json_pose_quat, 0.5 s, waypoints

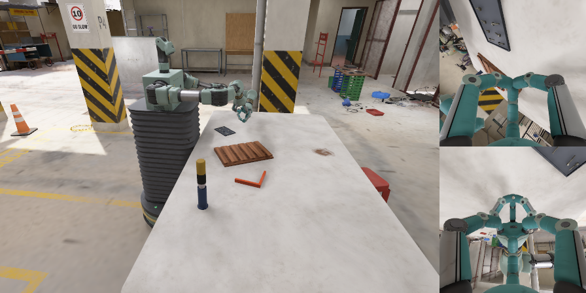R 522 150 165, 17 54 -83, -70 65 28, 36, tips 0 -29 136, 22 13 136, -21 12 135. L 527 169 73, -23 -72 -66, 20 62 -76, 0, tips 0 8 131, 7 -4 131, -7 -4 131. Base. Camera 585 -1430 702, -13 88 -47, 99 14 0
{"right": {"position": [0.522, 0.150, 0.165], "rotation": [0.183, -0.347, 0.891, 0.229], "gripper": 0.036, "thumb": [0.000, -0.029, 0.136], "index": [0.022, 0.013, 0.136], "middle": [-0.021, 0.012, 0.135]}, "left": {"position": [0.527, 0.169, 0.073], "rotation": [0.062, -0.141, -0.899, 0.410], "gripper": 0.000, "thumb": [0.000, 0.008, 0.131], "index": [0.007, -0.004, 0.131], "middle": [-0.007, -0.004, 0.131]}, "base": [0.000, 0.000, 0.000]}

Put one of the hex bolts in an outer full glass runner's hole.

{"right": {"position": [0.528, 0.171, 0.149], "rotation": [0.185, -0.341, 0.892, 0.232], "gripper": 0.012, "thumb": [0.000, -0.015, 0.130], "index": [0.012, 0.006, 0.128], "middle": [-0.011, 0.006, 0.128]}, "left": {"position": [0.527, 0.169, 0.072], "thumb": [0.000, 0.006, 0.130], "index": [0.004, -0.003, 0.130], "middle": [-0.004, -0.003, 0.130]}}
